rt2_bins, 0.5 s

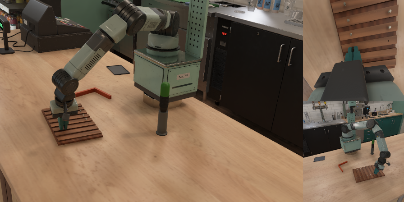R 546 70 38, -5 -31 -95, -99 15 0, 6. Camera 1018 1282 736, -54 -73 -41, -82 57 6

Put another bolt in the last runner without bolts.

0 128 128 126 128 128 128 255
